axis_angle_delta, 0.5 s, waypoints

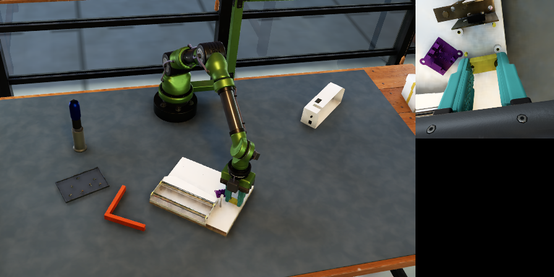R 514 94 38, 1 0 -100, 64 77 1, 30. Camera 1477 -307 1243, -70 21 -68, 23 97 7

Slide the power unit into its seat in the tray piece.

position: 0.0 0.0 0.0; gripper: 0.0
